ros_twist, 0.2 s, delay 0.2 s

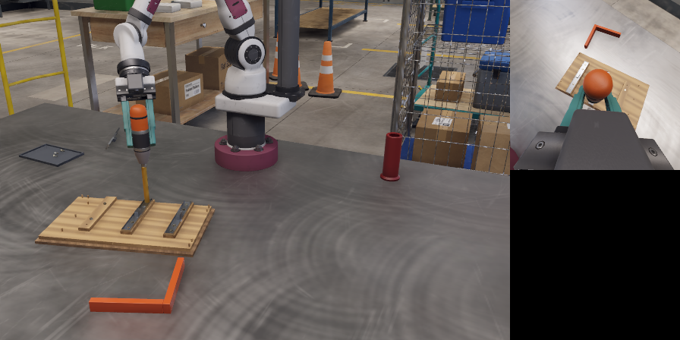R 352 -69 925, 50 39 -77, 62 -78 0, 34. Camera 1176 582 1318, -82 -39 -41, -42 91 -1

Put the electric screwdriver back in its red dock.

twist: {linear: {x: 0.004, y: -0.005, z: 0.010}, angular: {x: 0.05, y: 0.04, z: 0.00}}
gripper: {position: 0.024}
